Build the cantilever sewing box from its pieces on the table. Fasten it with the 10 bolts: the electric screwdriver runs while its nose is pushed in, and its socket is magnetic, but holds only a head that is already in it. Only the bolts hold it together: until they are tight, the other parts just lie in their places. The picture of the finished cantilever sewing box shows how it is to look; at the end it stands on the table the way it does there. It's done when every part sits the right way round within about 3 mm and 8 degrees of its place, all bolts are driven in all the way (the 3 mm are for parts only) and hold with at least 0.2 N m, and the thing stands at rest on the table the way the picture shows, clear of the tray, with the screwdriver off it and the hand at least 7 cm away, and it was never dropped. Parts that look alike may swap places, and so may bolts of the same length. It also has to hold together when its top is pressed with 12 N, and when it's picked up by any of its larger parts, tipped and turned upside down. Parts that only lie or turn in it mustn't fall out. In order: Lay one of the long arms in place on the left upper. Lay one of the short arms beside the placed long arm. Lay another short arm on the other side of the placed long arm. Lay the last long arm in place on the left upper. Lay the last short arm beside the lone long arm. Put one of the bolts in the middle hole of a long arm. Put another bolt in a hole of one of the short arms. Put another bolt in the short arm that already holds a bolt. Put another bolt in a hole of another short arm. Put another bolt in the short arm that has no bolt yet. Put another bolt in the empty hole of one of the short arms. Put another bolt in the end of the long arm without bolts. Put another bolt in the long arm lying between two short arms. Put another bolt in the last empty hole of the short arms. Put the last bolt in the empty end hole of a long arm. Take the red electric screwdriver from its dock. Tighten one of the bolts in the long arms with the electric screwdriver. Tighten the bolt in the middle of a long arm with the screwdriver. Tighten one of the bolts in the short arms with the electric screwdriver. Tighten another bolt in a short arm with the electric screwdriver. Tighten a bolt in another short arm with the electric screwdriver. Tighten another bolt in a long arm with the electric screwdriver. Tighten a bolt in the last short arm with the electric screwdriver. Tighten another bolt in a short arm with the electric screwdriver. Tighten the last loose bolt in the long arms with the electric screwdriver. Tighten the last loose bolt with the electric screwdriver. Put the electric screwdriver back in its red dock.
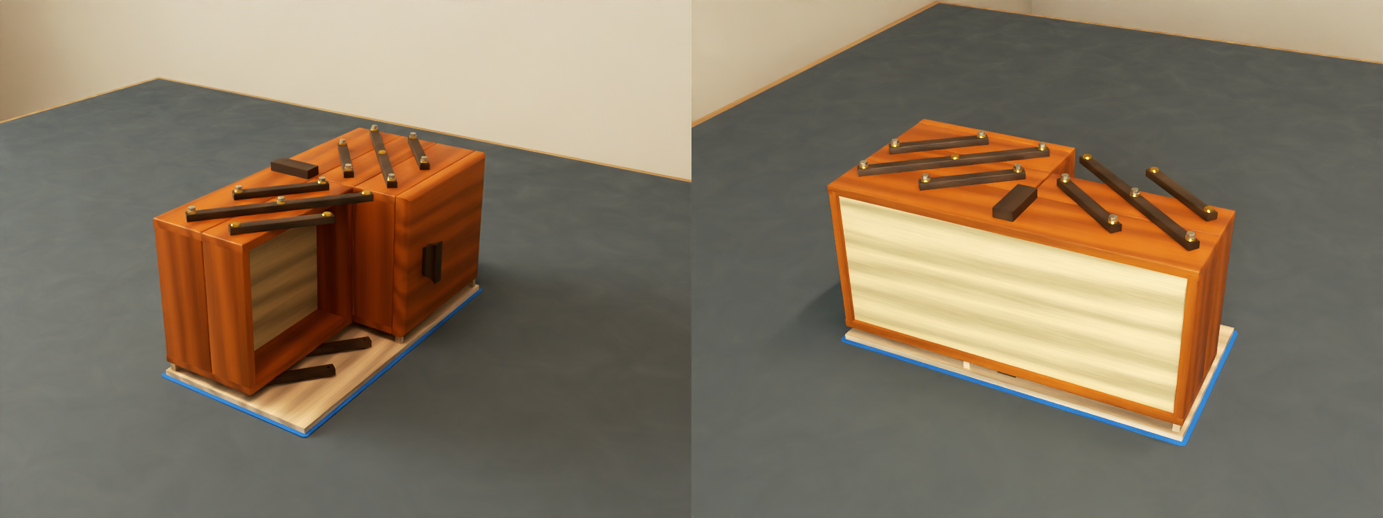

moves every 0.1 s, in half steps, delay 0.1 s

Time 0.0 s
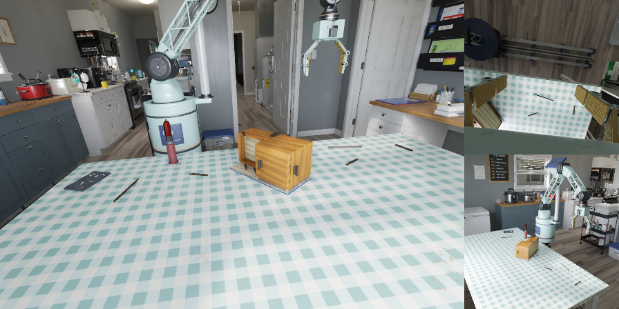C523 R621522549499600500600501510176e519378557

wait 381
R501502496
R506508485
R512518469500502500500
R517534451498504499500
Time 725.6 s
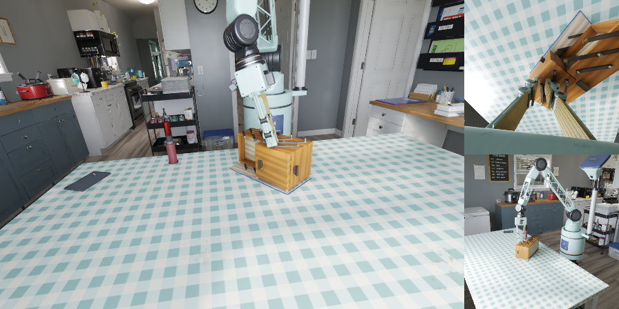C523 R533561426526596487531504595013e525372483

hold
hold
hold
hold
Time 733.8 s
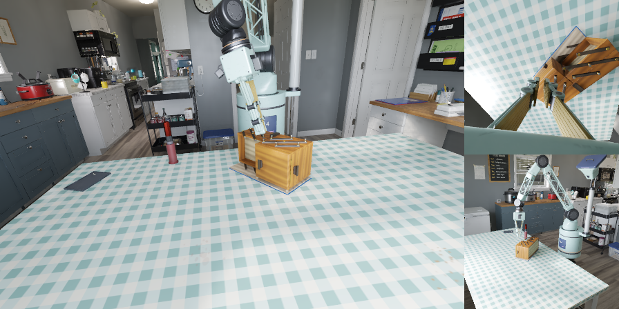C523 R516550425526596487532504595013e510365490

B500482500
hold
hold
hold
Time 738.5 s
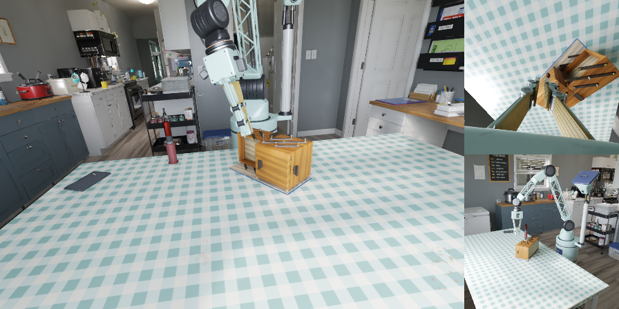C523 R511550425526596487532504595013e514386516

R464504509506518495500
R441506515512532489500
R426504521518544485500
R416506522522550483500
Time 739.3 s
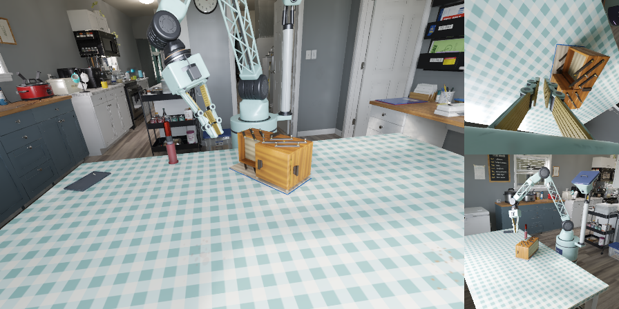C523 R480553433540591490579471554013e491392512

R414514525525552481500
R411514525524552480500
R409514524525550478500
R408516523527550480500
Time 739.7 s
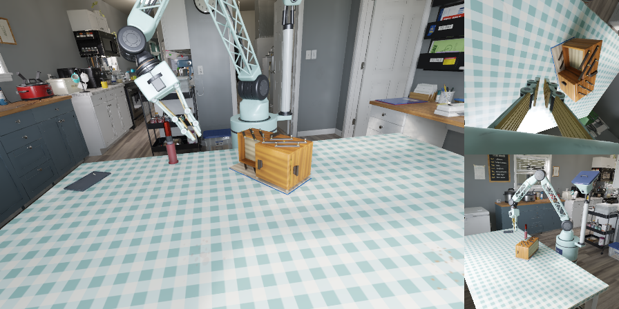C523 R460555438551585488586450512013e473400510

R408518523527550480497
R407518525526550477507
R405520524526550474500
R402520524526548474500
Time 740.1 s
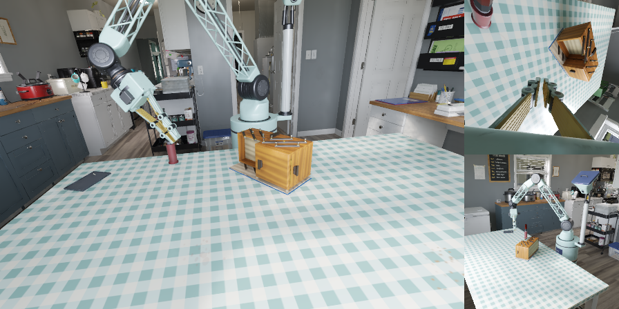C523 R436559444562576483568436464010e452411511

R401520526526546474500
R400520527526544474500
R400520527526544474500
R401522526526542474500
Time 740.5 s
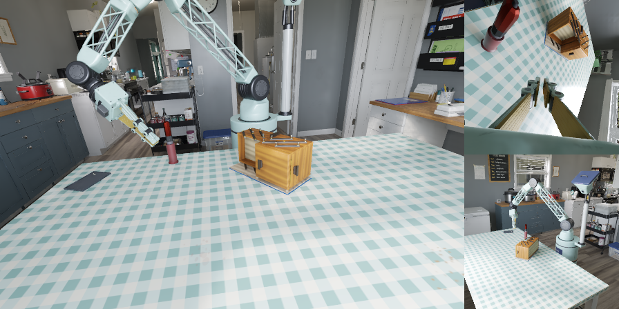C523 R417563449569568476542436436010e432424515

R402524524526540474500
R402524524524538473500
R401522523524536473500
R401524523523534475500
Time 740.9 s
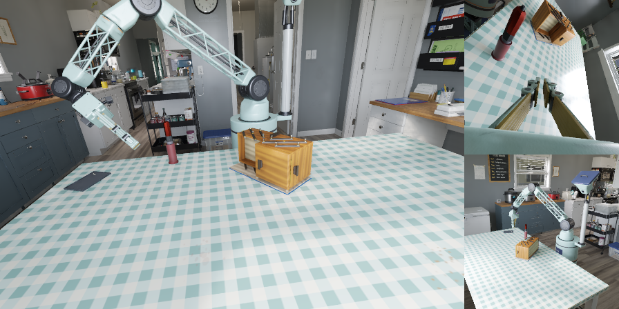C523 R392568456575558468504448415010e413441521

R401528523521532473500
R402528524521530473500
R403530522520528475500
R403530522521528478500
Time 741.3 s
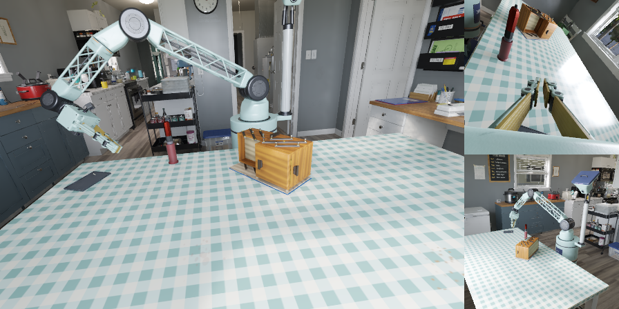C523 R370574462578550461477466409010e397461527

R402534524521526478500
R405538521518524478500
R407542520518522481500
R411544518517520483500
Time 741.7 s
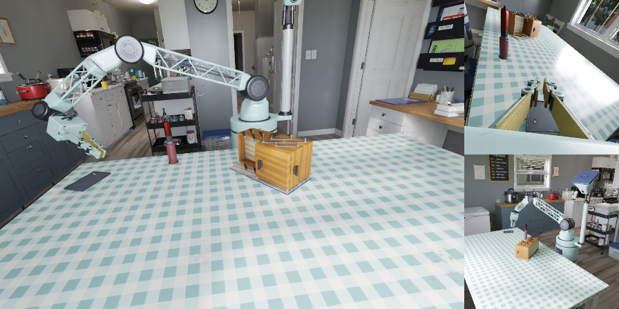C523 R351581467578545458460484410010e385486533

R420550517516518484500
R435560513514516488500
R455564508510512490500
R478550504
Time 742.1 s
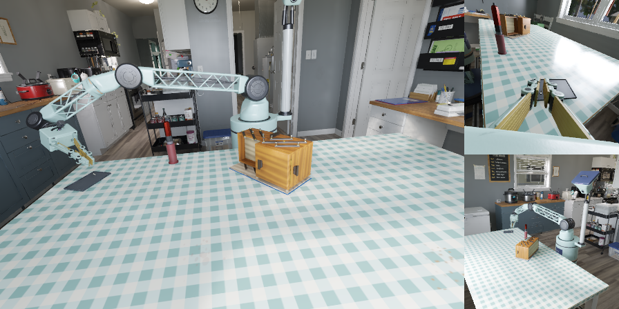C523 R337592470578544456451500413010e377513536

R494532498500504497500
R502510497
hold
hold
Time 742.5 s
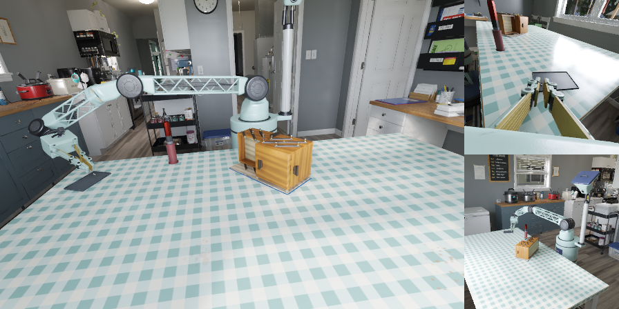C523 R336596471578542455450500414010e376518537

hold
hold
hold
hold
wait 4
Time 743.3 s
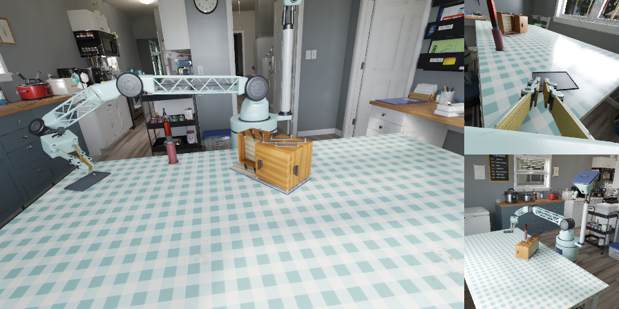C523 R336596470578543454449500414010e376517537

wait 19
R502502497
R506502495
R513504492
R516504492
R515506493
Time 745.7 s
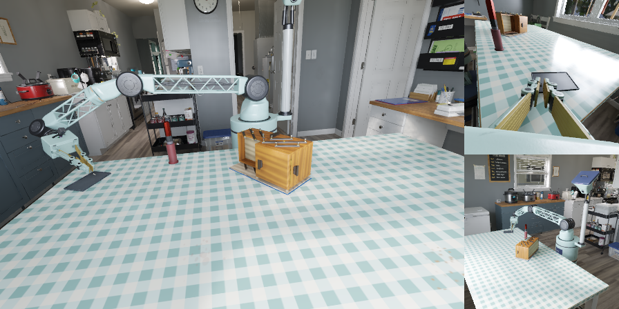C523 R338597469578542454449500414010e377515536

R512506494
R509506494
R505504496500500500500
R503504500
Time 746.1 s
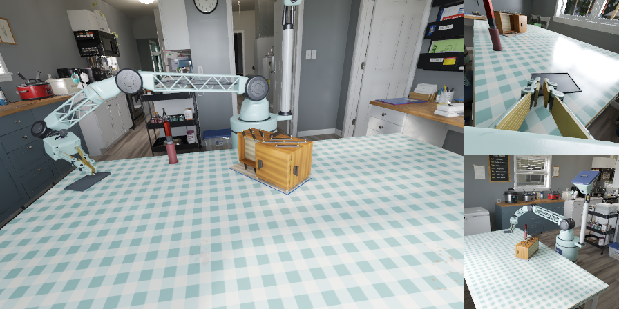C523 R340598467578542454449500414010e378513535

R500506500
R500504500
hold
R500504500500500500495
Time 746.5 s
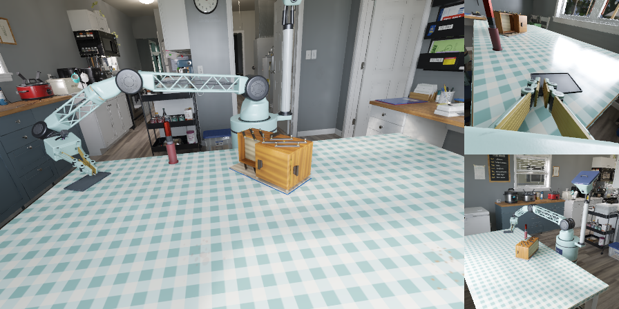C523 R341599468578542454449500414010e378513535

R500504500500500500495
hold
hold
hold
hold
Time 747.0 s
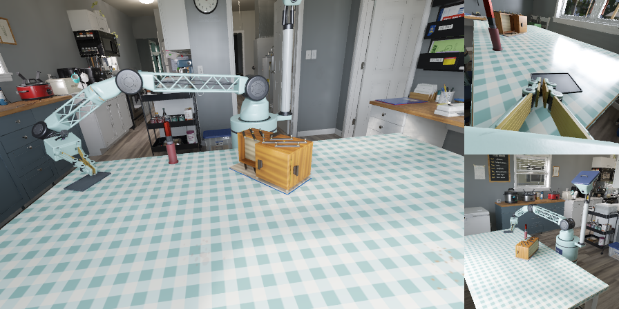C523 R341599468578542454449500414006e378513535

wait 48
R500500500
R500494500
R500482500502502501500
R502470501503502502500
R514458500505502503500
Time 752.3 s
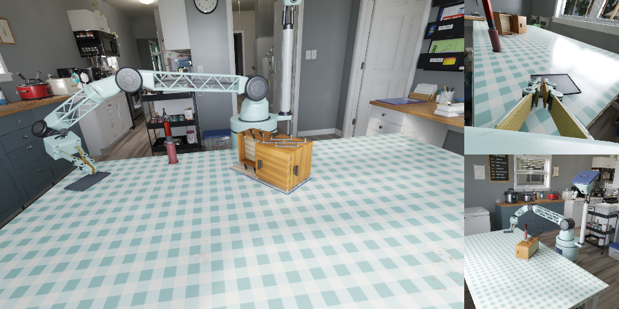C523 R341594468577543454448501414006e378509535

R532454500508504506500
R545450502513506506500
R551454504516506509500
R558460504516506509500
